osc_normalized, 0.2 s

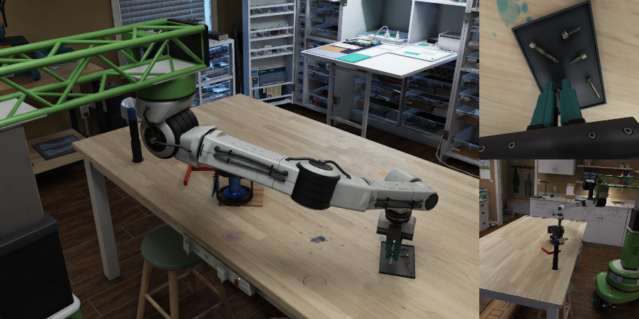R 761 -409 30, 0 0 -100, 35 -94 0, 11. Base. Camera -337 -894 896, 64 63 -44, 69 -72 -2

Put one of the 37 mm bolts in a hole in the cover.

[-0.001, -0.001, -0.004, 0.000, 0.000, 0.381, 0.82, 0.000, 0.000, 0.000]
